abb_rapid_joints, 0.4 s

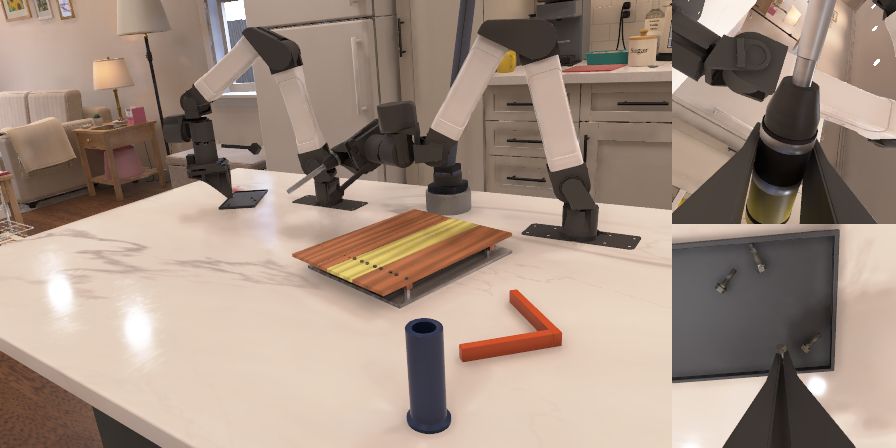R joints -64 12 113 56 89 -13, 169 -541 30, 2 1 -100, 78 62 2, 2. L joints 67 14 136 -57 43 -71, 159 -176 150, -40 -91 -4, 33 -19 93, 31. Camera 1110 585 411, -73 -60 -32, -61 79 -10
T_ROB_R: MoveAbsJ [-64.3,11.5,112.8,55.9,88.8,-12.7], vmax, fine, tool0;
T_ROB_R: g_MoveTo 1.7;
T_ROB_L: MoveAbsJ [66.9,14.0,136.3,-56.6,43.2,-70.7], vmax, fine, tool0;
T_ROB_L: g_MoveTo 31.4;

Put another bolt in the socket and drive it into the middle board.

T_ROB_R: MoveAbsJ [-56.4,9.7,112.7,58.1,80.7,-9.9], vmax, fine, tool0;
T_ROB_R: g_MoveTo 0.0;
T_ROB_L: g_MoveTo 26.5;
